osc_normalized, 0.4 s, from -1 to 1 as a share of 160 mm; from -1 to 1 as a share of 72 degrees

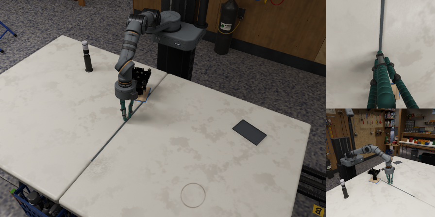R 710 72 28, 11 3 -99, 69 -72 5, 23. Base. Camera 1547 648 1098, -65 -29 -71, -44 90 4

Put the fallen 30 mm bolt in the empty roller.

[-0.015, -0.004, -0.003, 0.002, -0.001, -0.174, 0.69, 0.000, 0.000, 0.000]
